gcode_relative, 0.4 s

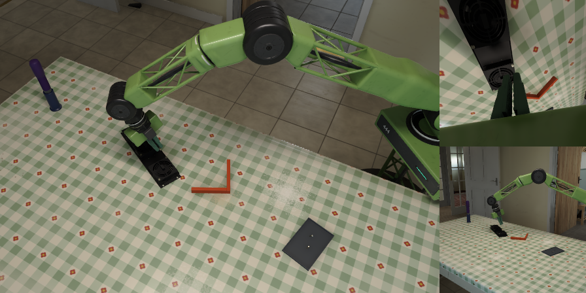R 986 -222 80, -32 11 -94, -87 -42 25, 6. Base. Camera 1029 597 1084, -19 -60 -78, -95 30 0

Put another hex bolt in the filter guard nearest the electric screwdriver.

G91 G1 X57.7 Y-66.5 Z-9.4 A-0.3 B-8.7 C18.9 S0.0
